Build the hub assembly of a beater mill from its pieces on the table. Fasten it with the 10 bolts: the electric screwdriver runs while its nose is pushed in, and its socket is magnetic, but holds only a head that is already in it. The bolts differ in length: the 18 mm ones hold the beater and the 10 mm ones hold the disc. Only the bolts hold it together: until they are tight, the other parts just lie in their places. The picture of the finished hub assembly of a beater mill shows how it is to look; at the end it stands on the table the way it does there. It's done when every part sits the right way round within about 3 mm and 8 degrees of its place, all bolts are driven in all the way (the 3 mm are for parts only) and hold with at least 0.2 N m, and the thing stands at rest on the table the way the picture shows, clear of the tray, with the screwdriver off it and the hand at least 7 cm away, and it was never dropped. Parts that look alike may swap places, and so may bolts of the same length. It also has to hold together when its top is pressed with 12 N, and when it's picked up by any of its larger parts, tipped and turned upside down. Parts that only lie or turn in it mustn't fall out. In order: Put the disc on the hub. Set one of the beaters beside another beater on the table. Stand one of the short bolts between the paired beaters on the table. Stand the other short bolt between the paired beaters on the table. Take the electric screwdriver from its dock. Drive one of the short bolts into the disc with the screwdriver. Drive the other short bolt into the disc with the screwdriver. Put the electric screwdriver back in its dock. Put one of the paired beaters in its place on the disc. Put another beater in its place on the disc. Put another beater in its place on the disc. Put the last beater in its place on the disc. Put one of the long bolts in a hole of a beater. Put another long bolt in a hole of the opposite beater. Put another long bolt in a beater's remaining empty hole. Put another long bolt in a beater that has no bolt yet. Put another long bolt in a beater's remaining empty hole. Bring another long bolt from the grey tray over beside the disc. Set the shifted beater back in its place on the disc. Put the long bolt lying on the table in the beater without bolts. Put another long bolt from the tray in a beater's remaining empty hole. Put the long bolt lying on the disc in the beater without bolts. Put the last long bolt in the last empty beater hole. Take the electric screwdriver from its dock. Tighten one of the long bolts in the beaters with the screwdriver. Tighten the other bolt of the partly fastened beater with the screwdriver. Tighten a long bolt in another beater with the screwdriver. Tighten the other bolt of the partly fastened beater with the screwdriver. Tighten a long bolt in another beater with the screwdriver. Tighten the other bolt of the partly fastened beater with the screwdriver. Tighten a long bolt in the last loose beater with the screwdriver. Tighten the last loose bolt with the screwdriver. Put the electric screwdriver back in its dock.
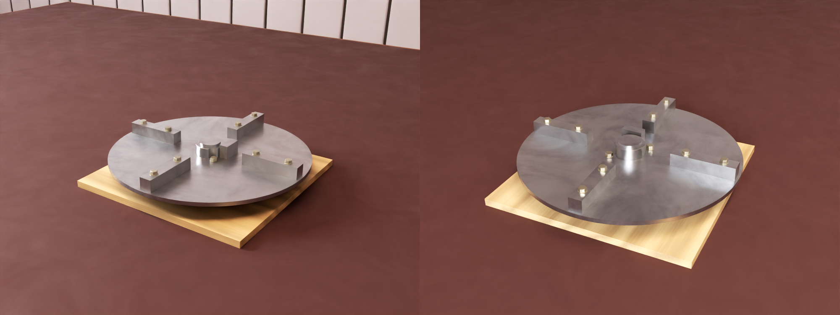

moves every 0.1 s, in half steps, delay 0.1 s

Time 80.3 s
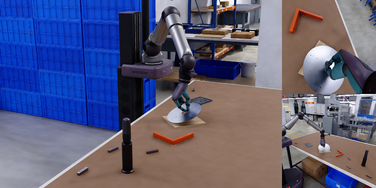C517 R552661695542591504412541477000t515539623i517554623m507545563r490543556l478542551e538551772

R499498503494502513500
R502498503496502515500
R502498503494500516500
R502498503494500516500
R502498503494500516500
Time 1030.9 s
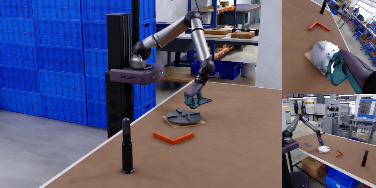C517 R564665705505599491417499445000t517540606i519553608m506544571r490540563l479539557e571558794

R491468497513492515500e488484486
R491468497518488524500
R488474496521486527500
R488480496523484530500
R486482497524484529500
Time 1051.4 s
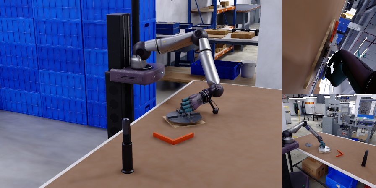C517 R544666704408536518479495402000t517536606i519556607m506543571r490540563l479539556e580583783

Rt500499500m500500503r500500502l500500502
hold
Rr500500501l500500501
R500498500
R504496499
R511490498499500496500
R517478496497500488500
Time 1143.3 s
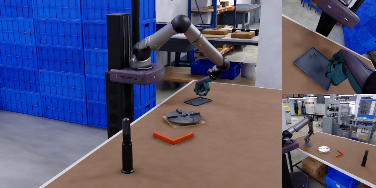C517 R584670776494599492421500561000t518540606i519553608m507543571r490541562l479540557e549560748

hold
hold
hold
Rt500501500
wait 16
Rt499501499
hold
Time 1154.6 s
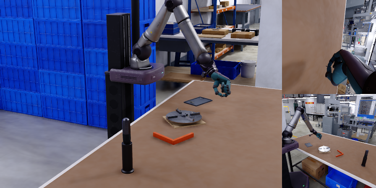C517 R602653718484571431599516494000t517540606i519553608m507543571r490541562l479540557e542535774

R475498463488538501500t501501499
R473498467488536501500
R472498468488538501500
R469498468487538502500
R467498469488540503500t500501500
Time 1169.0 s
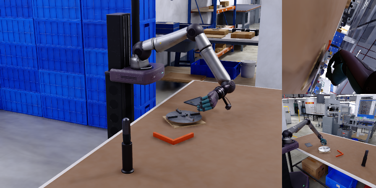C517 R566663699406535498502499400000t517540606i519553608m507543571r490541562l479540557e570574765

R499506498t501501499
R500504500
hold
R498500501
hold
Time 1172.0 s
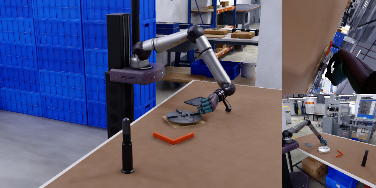C517 R566666699406535498502499400000t518540606i519553608m507543571r490541562l479540557e571576764

hold
hold
hold
hold
hold
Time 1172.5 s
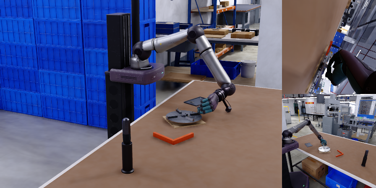C517 R566666699406535498502499400000t518540606i519553608m507543571r490541562l479540557e571576764

hold
hold
hold
hold
hold
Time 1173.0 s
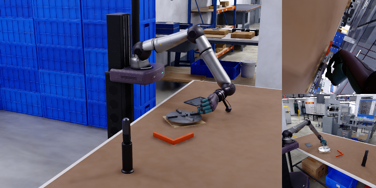C517 R566666699406535498502499400000t518540606i519553608m507543571r490541562l479540557e571576764

hold
hold
hold
hold
hold
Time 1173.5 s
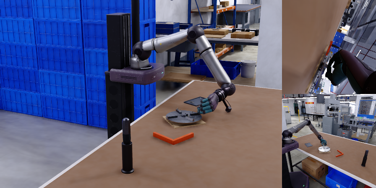C517 R566666699406535498502499400000t518540606i519553608m507543571r490541562l479540557e571576764

hold
hold
hold
hold
hold
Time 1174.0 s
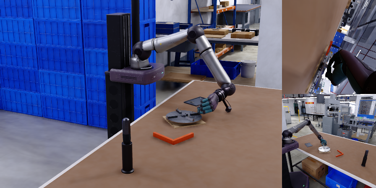C517 R566666699406535498502499400000t518540606i519553608m507543571r490541562l479540557e571576764

hold
hold
hold
hold
hold
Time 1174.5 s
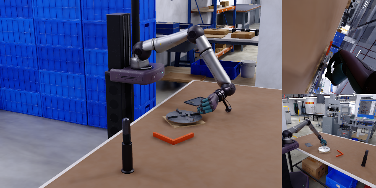C517 R566666699406535498502499400000t517540606i519553608m507543571r490541562l478540557e571576764

hold
hold
Rt500501500i500499500
Rt500498500i500502500
Rt500495500i499504500
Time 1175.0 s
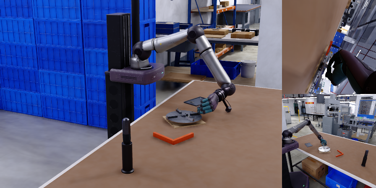C517 R566666699406535498502499400000t517540606i519553608m507543571r490541562l479540557e571576764

Rt500493501i499508500m500500501r500500501
Rt500494500m500500502r500499502l500499502
Rt500496501m500500503r500499503
Rt500499500
Rr500500502l500500501
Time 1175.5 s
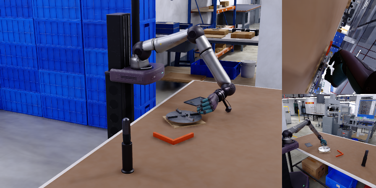C517 R566666699406535498502499400003t517533606i518560608m507543573r490540564l479539558e571576764

hold
R502496499
R506494501
R513486501500500493500
R518476502500500486500
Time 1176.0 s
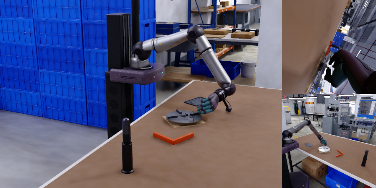C517 R567666699406535498502499400004t517533607i518561608m507543574r490540566l479539559e571576764

R521466503500500476500
R520458501500500468500e475436512
R516458502501500466500
R510466501500500471500
R504480499501500483500
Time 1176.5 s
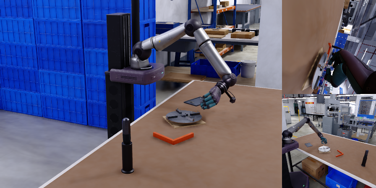C517 R572660699414551497502499400004t517533607i518561608m507543574r490540566l479539559e567566766

R500490500
R500496500501500497500
hold
hold
hold
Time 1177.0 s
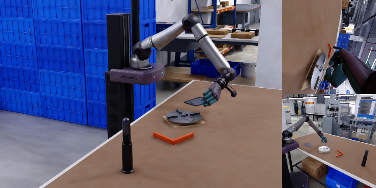C517 R573657699418558497502499400004t517533607i518561608m507543574r490540566l479539559e564561767

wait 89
R497498502
R498492511499500496500
R500484524500500493500t500501500i500499500
R503478551502500482500t501503499i501497499m500500499r500500499l500500499
R508478577503498472500t501506497i501495497m500500497r500500497l501500497
R511482599503498464500t501509496i501492496
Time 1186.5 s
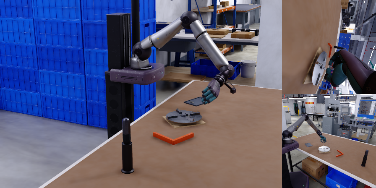C517 R573655705423563498502499400001t518535606i519559607m507543573r490540566l479539559e562557769

R511490610505496461500t500505497i500495498m500500497r500500497l501501497
R508496615505496458500t500505498i500496499m500500497r500500497l500500498e455430554
R506502616507496457500t499495503i499505504m500500502r500500502l499500503
R506506616507498457500i499505503m500501503r500500502l500499504
R508510615508498458500i499504502
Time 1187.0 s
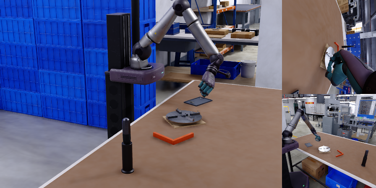C517 R576655730446584498506501400000t518539605i519556607m507543571r490540563l479539557e552540780

R508514613508496458500t500499501m500500503r500500502
R508518613508496458500i500499500
R508522613509496460500e472474548
R508524613509496460500
R507528611509494460500
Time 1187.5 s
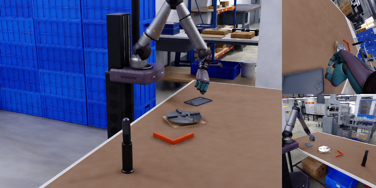C517 R580659755475597502510504401000t517537606i518557608m507543574r490540566l479539559e544532790

R506530606509494460500
R505532593510496464500
R505532579510496469500
R501530559508498476500
R500528546505498482500
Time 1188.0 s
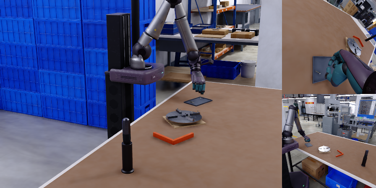C517 R583667777502600508516507401000t517537606i518557608m507543575r490540566l479539559e543531801

R498524530502500489500
R497522521503500493500
R498516511e515512519
R496512505
hold
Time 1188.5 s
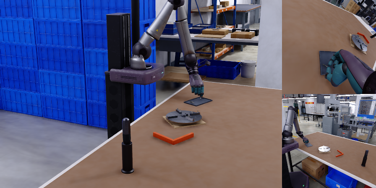C517 R583672783509599510516508402000t517537606i518557608m507543575r490540566l479539559e548534807

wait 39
R499500498
R502504496
R507508493
R508514490
R508516490
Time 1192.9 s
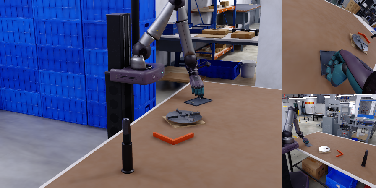C517 R584673783509599510516508402000t517537606i518557608m507543575r490540566l479539559e549535808

R504514492
R499510496
R499506498
R497504499
hold
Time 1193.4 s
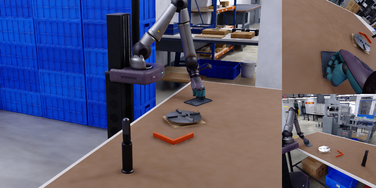C517 R585676781509599510516508402000t517537606i518557608m507543575r490540566l479539559e553538808

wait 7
Ri500501501
hold
hold
hold
hold
hold
hold
R499498498
R499496498t500504500i500495500
hold
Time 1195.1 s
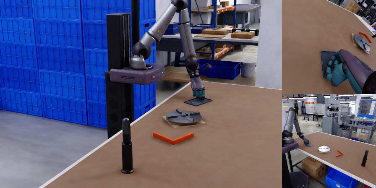C517 R585676781509599510516508402000t517537606i519557608m507543575r490540566l479539559e553538808

Rt500504500i501495499
Rt500504500
Rt500500499m500500499
Rm500500498r500500498l500501499
Rm500500497l500501498
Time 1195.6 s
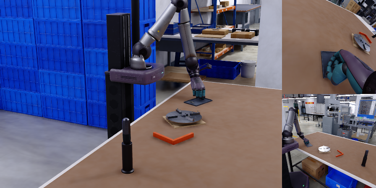C517 R585676781509599510516508402000t518541607i519553609m507543574r490540566l479539559e552537808

R497498499t500501499
R498496501m500500498r500501499l500500498
R498492501r500501499
R497488499
R497482499
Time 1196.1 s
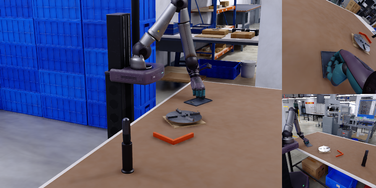C517 R585675781509599510516508402000t517539606i519553608m507544571r490541563l479540557e552537808

R496478498
R496474498
R498474497
hold
hold
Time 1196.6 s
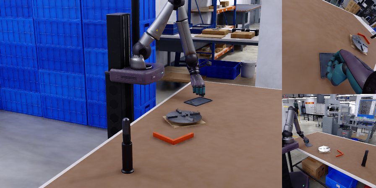C517 R585671781509599510516508402000t517539606i519553608m507544571r490541563l479540557e548534806

R498498501
hold
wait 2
Rt501501500
hold
hold
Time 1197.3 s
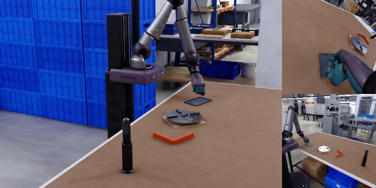C517 R585670781509599510516508402000t518539606i519553608m507544571r490541563l479540557e547533806

hold
hold
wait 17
Rt500501499
hold
hold
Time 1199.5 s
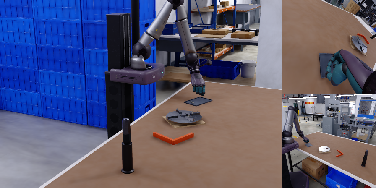C517 R585670781509599510516508402000t518540606i519553608m507544571r490541563l479540557e547533806

hold
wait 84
R496498498
R496490493
R491482487499500503500i500498499
R487474477499504506500
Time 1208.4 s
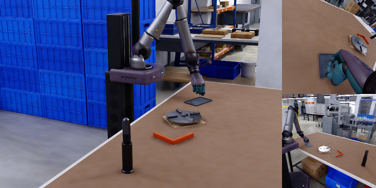C517 R585669781509599510516508402000t518539606i519553608m507544571r490541563l479540557e546533806

R480472467498506511500
R477472458496508515500
R473474453496510519500
R470476448497512521500
R465476441497514524500
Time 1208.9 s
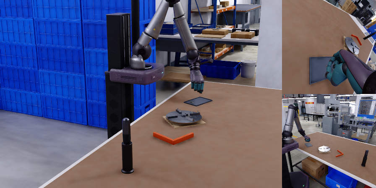C517 R580663772499600507510507401000t518539606i519552608m507543571r490541563l479540557e541529800

R461476435497514528500
R457478428498516530500
R454480420500518532500
R452482414499518534500e508510466
R449482409500518536500
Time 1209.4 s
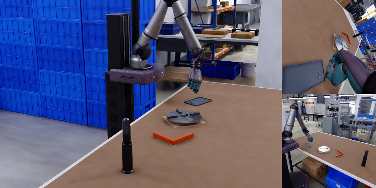C517 R571659757478597507496507400000t518539606i519552608m507543571r490541563l479540557e539528792

R445484404501520538500
R443484401501520538500t499501500
R442486399504520538500
R442486399507520539500
R441488398507520539500t500501500e536542442
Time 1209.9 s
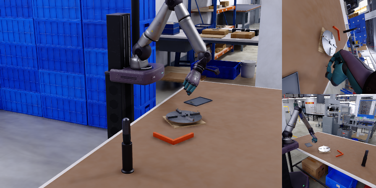C517 R558655736453587515479505402000t517539606i519552608m507543571r490541563l479540557e542533782

R442492399508520538500
R443496401508520538500
R443498401510520537500
R443498401513518537500
R443500404513518534500
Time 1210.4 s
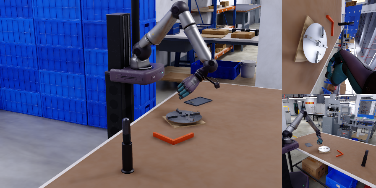C517 R545653714433568530463504407000t517539606i519552608m507543571r490541563l479540557e550544768

R445504407515518533500e520580426
R445508411514518532500
R449512416516516530500
R455518426514514524500
R464524442509510518500
